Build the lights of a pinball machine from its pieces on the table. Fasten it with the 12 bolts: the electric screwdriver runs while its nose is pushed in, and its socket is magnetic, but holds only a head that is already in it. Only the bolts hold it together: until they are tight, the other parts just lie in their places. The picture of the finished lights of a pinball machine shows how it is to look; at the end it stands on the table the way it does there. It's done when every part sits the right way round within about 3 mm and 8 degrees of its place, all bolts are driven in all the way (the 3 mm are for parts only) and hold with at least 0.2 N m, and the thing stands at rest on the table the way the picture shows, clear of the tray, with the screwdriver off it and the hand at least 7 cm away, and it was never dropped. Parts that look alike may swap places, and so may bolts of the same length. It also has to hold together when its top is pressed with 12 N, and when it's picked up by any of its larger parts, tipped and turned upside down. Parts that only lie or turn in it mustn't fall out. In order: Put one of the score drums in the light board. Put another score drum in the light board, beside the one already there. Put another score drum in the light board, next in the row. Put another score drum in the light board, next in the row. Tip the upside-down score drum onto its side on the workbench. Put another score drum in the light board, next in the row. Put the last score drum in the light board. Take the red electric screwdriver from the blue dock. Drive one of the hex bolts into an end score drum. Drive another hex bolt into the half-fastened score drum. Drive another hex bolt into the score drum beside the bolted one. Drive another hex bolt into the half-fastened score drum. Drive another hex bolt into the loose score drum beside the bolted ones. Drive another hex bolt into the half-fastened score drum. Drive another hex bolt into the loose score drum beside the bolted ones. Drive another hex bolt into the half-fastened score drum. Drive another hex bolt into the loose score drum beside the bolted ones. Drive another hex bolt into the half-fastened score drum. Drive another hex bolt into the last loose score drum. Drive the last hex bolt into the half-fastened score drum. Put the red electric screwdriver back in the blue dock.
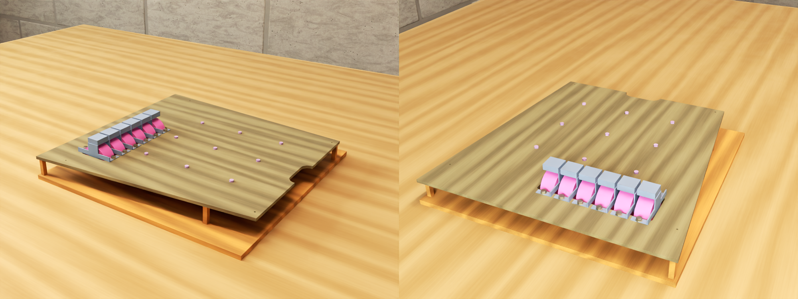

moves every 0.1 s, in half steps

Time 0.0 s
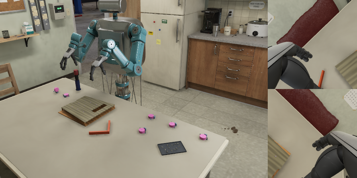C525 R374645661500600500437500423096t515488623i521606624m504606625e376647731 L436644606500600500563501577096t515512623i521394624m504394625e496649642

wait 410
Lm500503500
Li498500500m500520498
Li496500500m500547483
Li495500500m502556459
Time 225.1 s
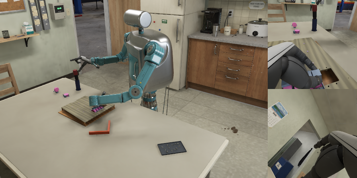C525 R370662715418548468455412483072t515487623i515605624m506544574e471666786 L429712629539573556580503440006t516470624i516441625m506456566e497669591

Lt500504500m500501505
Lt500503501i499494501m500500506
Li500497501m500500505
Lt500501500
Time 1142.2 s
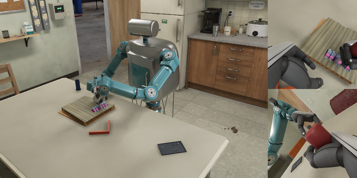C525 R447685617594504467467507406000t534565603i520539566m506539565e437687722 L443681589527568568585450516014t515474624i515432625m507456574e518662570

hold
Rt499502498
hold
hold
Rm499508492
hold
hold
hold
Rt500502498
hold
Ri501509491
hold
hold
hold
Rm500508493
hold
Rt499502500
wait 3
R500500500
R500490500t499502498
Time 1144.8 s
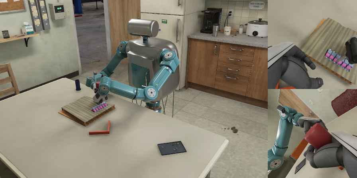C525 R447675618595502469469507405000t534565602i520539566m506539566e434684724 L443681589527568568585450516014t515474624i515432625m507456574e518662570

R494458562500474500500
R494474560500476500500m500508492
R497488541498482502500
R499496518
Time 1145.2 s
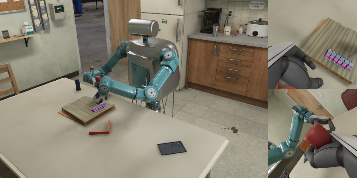C525 R447669631599502484484506402000t534565602i520539566m506539566e431680728 L443681589527568568585450516014t515474624i515432625m507456574e518662570

hold
hold
hold
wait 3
B500503502
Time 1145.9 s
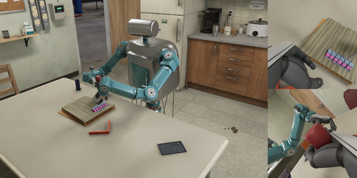C525 R447669631599502485485506401000t534565602i520539566m506539566e431680728 L443682589527568568585450516014t515474624i515432625m507456574e518662570

Rm499508492 B499513508
B498526517
B498539525
B497549531
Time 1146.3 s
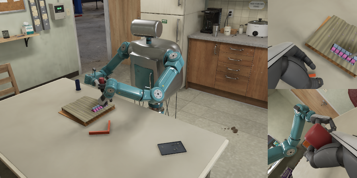C525 R456669620599502490489506401000t534565602i520539566m505539565e436680716 L455681578524568569584450520014t515474624i515432625m507456574e530662562

B496556536
B495559539
B495560539
Rm501508492 B496557537
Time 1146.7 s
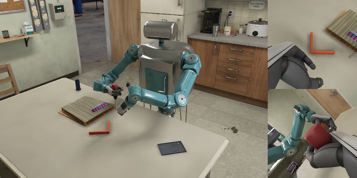C525 R483669593600502501501506400000t534565602i520539566m505539565e451680686 L486682552516568572581450530014t515474624i515432625m507456574e563662545

B496551533
Ri501508491 B497542527
B498531520
B499518513
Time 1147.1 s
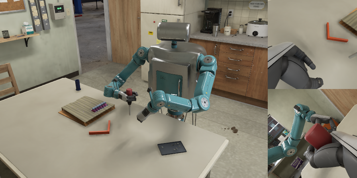C525 R505668576599502510510506401000t534565602i520539566m506539566e465680666 L512681534509568573578450537014t515474624i515432625m507456574e589662535

B500508506
B502509506
B504520513
B507534522
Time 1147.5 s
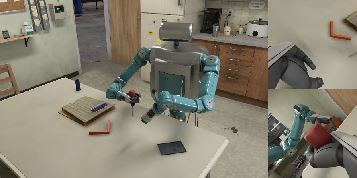C525 R510669571599502513512506401000t534565602i520539566m506539565e469680659 L518681530508568573577450539014t515474624i515432625m507456574e596662531

B509546530
B510554535
R500498500 B511558538
R502498500500500502500 B511560539
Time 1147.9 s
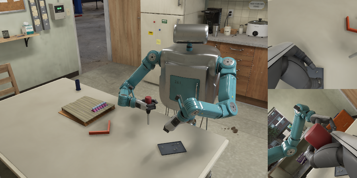C525 R535669548597502523523506403000t534565602i520539566m506539565e484680632 L548682508500568573573450547014t515474624i515432625m507456574e624662518

Rm500508492 B510558537
B509552534
B508544529
B506533522
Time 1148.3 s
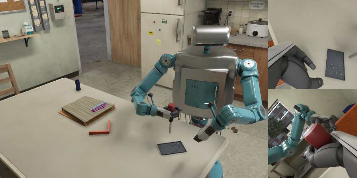C525 R564668527594502533533506406000t534565602i520539566m506539565e504680605 L580682489492568573567450554014t515474624i515432625m507456574e655662507

B504521514
hold
hold
hold
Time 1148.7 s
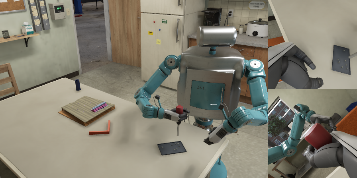C525 R570669523593502536535506407000t534565602i520539566m506539565e509680600 L588682485490568573566450556014t515474624i515432625m507456574e662662505

hold
R502498500
Ri502508491
Rt500501499m499508492
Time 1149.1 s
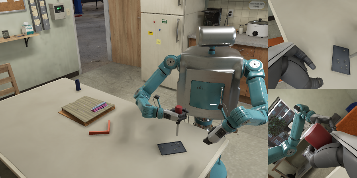C525 R570668524594502535535506407000t534565602i520539566m506539565e508680600 L587682486490568573566450556014t515474624i515432625m507456574e662662506

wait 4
Rm500508492
Ri501508491
Rt499502500
Rm501508492
hold
hold
hold
Rt500503498
hold
hold
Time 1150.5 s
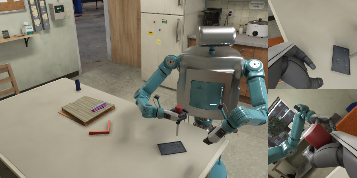C525 R570668523594502535535506407000t535565602i520539566m506539565e508680600 L587682485490568573566450556014t515474624i515432625m507456574e662662505

hold
hold
hold
Rt499502498
Rm499507491
hold
Rt499502498
Ri501508491m500508492
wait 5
Rt499502499
hold
hold
Rm501508493
hold
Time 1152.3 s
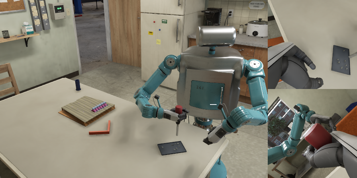C525 R570668523594502535535506407000t535566601i520539566m505539565e508680600 L587682485490568573566450556014t515474624i515432625m507456574e662662505

hold
Rt499502500
hold
hold
Rm500508492
Rt499502498
hold
hold
hold
hold
hold
Rm499508492
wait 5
Rm501508492
hold
hold
hold
hold
Rt500503498
hold
hold
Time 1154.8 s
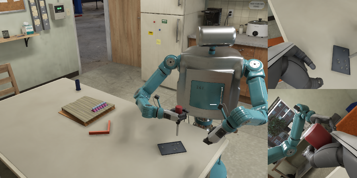C525 R570668523594502535535506407000t535566601i520539566m505539565e508680600 L587682485490568573566450556014t515474624i515432625m507456574e662662505

hold
hold
hold
hold
hold
Rt499502498
hold
Rm499508492
Rt499502499
hold
hold
hold
hold
Rm501508492
Rt500502499
hold
hold
Rt499502499
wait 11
Rm499508492
hold
R498510502500492502500
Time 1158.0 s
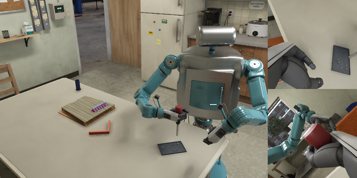C525 R570669524593502536536506407000t535565602i520539566m505539565e508680600 L587682485490568573566450556014t515474624i515432625m507456574e662662505

R497528507500480502500i501509491m500508492
R495542507500470500500
R493548505500466500500
R491552506500466502500
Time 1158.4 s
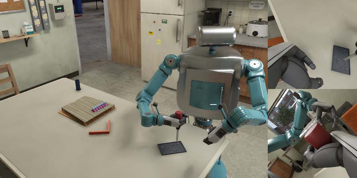C525 R568678526583502555555507417000t534565602i520539566m505539565e511681592 L587682485490568573566450556014t515474624i515432625m507456574e662662505

R491554506498470502500
R493546505498478502500m501508492
R496532503
R500520502
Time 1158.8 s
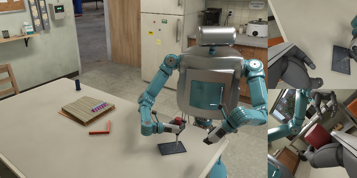C525 R567687527576502565565507424000t534565602i520539566m506539565e515681585 L587682485490568573566450556014t515474624i515432625m507456574e662662505

R502512500
R500506500
R500502500
hold
hold
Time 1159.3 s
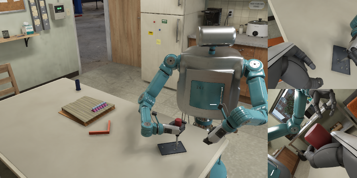C525 R567688527576502565565507424000t534565602i520539566m506539565e515681585 L587682485490568573566450556014t515474624i515432625m507456574e662662505

Rm500508492
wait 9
Re489492498
Re479482497
Re473476496
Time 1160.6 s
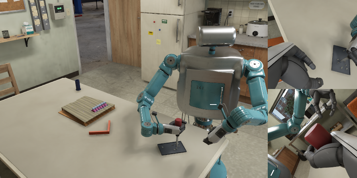C525 R567688527576502565565507424000t534565602i520539566m506539565e513680585 L587682485490568573566450556014t515474624i515432625m507456574e662662505

Ri502508491e473474494
Re477476494
hold
hold
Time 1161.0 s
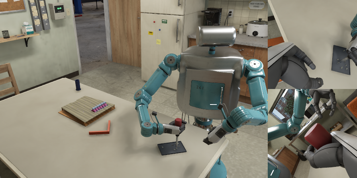C525 R567688527576502565565507424000t535565602i521539566m506539565e509675584 L587682485490568573566450556014t515474624i515432625m507456574e662662506

hold
hold
hold
hold
Ri501508491
hold
hold
hold
hold
hold
hold
Rm499508492
hold
hold
Rm500508492
hold
hold
hold
Ri501509491
Rm501508492
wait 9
Rm500508492
hold
hold
hold
hold
hold
hold
R500502500
R500508500i501508491
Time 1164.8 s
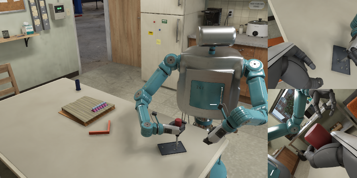C525 R567689527576502565565507424000t535565602i520539566m506539565e509675584 L587682485490568573566450556014t515474624i515432625m507456574e662662506

R500512500
R500512500
R500508500
R500504500
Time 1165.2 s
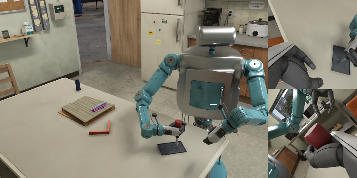C525 R567691527576502565565507424000t535565602i520539566m506539565e510676584 L587682485490568573566450556014t515474624i515432625m507456574e662662506

hold
hold
hold
hold
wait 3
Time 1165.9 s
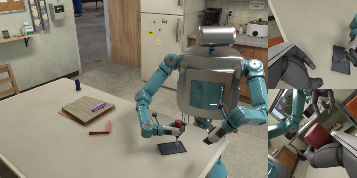C525 R567691527576503565565507424000t535565602i520539566m506539565e510676584 L587682486490568573566450556014t515474624i515432625m507456574e662662506

hold
hold
Rm499508492
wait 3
Rm500508492
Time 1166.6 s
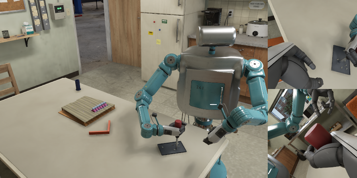C525 R567691527576503565565507424000t535565602i520539566m505539565e510676584 L587682486490568573566450556014t515474624i515432625m507456574e662662506

hold
R498500498500510500500
R495500497500524500500m501508492
R494500499500534498500
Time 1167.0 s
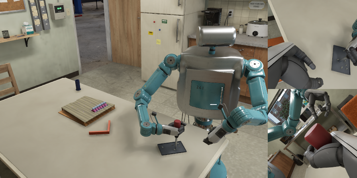C525 R566691526583503556556507417000t535565602i520539566m505539565e509676588 L587682485490568573566450556014t515474624i515432625m507456574e662662505

R492500499500538498500
R492500499500538500500i502508491e478500565
R491500497500538500500
R491500495500538500500
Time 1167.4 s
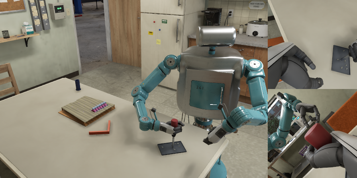C525 R565691525595503531531506405000t535565602i521539566m506539565e505677601 L587682485490568573566450556014t515474624i515432625m507456574e662662505

R490500491500538500500
R491500485500538498500
R490500477500538498500
R489502471500538500500
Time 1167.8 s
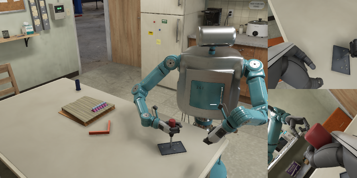C525 R563691520600503503503506400000t535565602i521539566m506539565e505678612 L587681485490568573566450556014t515474624i515432625m507456574e662662505

R487502470500538500500i501508491
R487500470500538500500
R487500470500538500500
R485500470500538500500m499508492
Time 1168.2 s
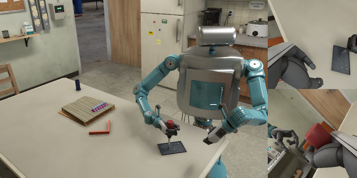C525 R560691512597503476476506403000t535565602i521539566m506539565e507679617 L587682485490568573566450556014t515474624i515432625m507456574e662662505

R483502470500538500500
R483500470500538498500
R483500470500538498500i500508491
R483500470500538500500
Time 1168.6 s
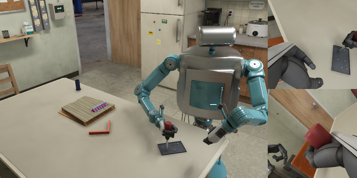C525 R555691505586502450450507414000t535565602i520539566m505539565e509681619 L588682486490568573566450556014t515474624i515432625m507456574e662662505

R481502473500538500500
R477500473498538500500e519516495
R477500473498536500500
R482500477500528500500m501508492
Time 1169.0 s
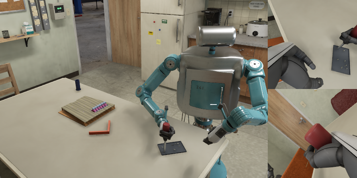C525 R550691499570503429429506430000t534565602i520539566m505539565e512684618 L588681486490568573566450556014t515474624i515432625m507456574e662662505

R484502480500520500500
R489502486i502508491
R492502487500504498500
R494500491
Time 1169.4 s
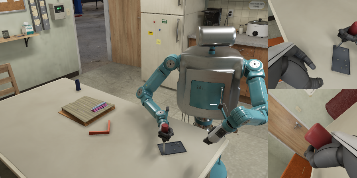C525 R548691495565503424424507435000t535565602i520539566m506539565e513685616 L588682486490568573566450556014t515474624i515432625m507456574e662662505

R497500496
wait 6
Rm499508492
Ri500508491
hold
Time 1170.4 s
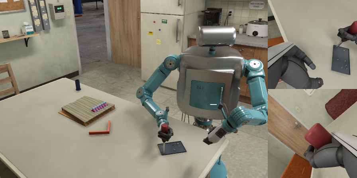C525 R547691495565503424424507436000t535565602i520539566m505539565e513685615 L588682486490568573566450556014t515474624i515432625m507456574e662662505

hold
hold
hold
hold
Ri501508491m501508493
hold
hold
hold
Ri502508491
hold
hold
hold
hold
hold
hold
Rm499508492
Ri501508491
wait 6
Rm500508493
Ri500508491
Rm501508493
hold
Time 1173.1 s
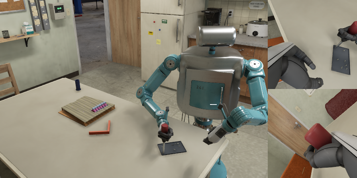C525 R547691495565503424424507435000t535565602i520539566m506539565e513685615 L587682486490568573566450556014t515474624i515432625m507456574e662662505

hold
hold
Ri501508491
Rm500508492
hold
hold
hold
Ri502508491
hold
hold
Rt499501499
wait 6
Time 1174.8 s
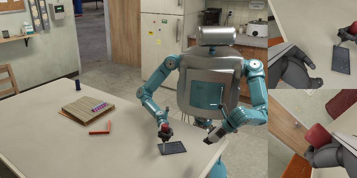C525 R547691495565503424424507435000t534565602i520539566m506539565e513685615 L588682486490568573566450556014t515474624i515432625m507456574e662662505

Ri501508491
Rt500502499m499508492
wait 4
R500500498i500509491
R497502494t499502499
R494502491m501508493
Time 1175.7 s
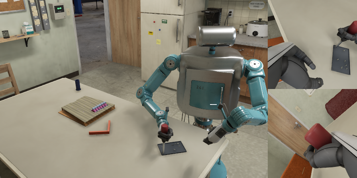C525 R547691495565503424424507435000t535565602i520539566m505539565e513685615 L588681486490568573566450556014t515474624i515432625m507456574e662662505

R494502491
R495502495
Ri502508491
R500500500
R502500502
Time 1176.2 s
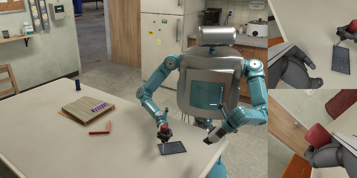C525 R546691494565503424424507436000t535565602i520539566m506539565e512684614 L588681486490568573566450556014t515474624i515432625m507456574e662662505

hold
R503498504e509508507
R502494502498498500500
R502488502
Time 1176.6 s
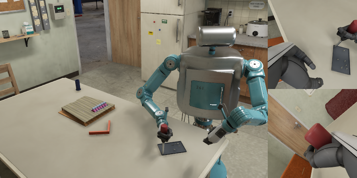C525 R547691494565503424424507435000t535565602i520539566m506539566e513685615 L587682485490568573566450556014t515474624i515432625m507456574e662662505

R503484504498490500500
R508490509500476500500
R508496513500466500500m499508492
R507500515500464500500
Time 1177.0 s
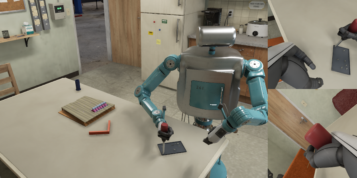C525 R548689496576502435435506424000t535565602i520539566m506539566e509682615 L587681485490568573566450556014t515474624i515432625m507456574e662662505

R507500515500462502500
R507500515500462502500
R505498515502462502500
R505498517502462502500
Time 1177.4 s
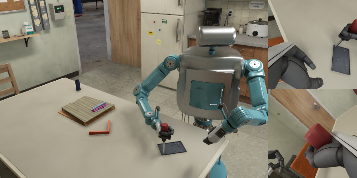C525 R551689500591502458458507409000t535565602i520539566m505539565e507680613 L587682485490568573566450556014t515474624i515432625m507456574e662662505

R503498520500462502500
R506500521499462504500m501508492e485484474
R508500523495462509500
R510502525494464513500i501508491
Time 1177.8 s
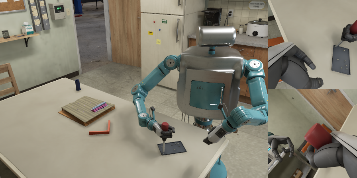C525 R552689506599504485484504401000t535565602i520539566m505539565e504677608 L587681485490568573566450556014t515474624i515432625m507456574e662662505

R515508528492466515500
R517512530489468520500
R519514531484472523500
R522518535482476525500
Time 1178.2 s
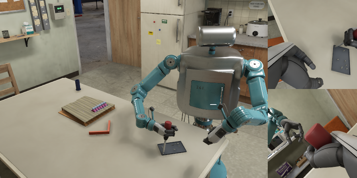C525 R556692513598517507507496400000t535565602i520539566m506539565e503676605 L587682485490568573566450556014t515474624i515432625m507456574e662662505

R522520535480480528500t499501499
R520522533480482528500
R518526533478484528500
R516530532478484528500e491492508
